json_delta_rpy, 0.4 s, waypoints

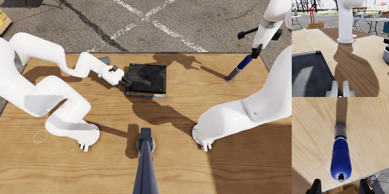R 445 -586 263, -12 -22 -97, 88 -48 0, 52. L 341 111 106, -47 -87 -18, -88 48 0, 6. Head 0 63. Camera -97 0 788, 45 0 -89, 0 -100 0

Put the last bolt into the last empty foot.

{"right": {"position": {"x": -0.1, "y": -0.1, "z": 0.0}}, "left": {"position": {"x": 0.5, "y": 0.6, "z": -4.9}, "rotation": {"roll": 0.1, "pitch": 0.0, "yaw": 0.1}, "grip": 0.00}, "head": {"pan": -0.1, "tilt": 0.0}}
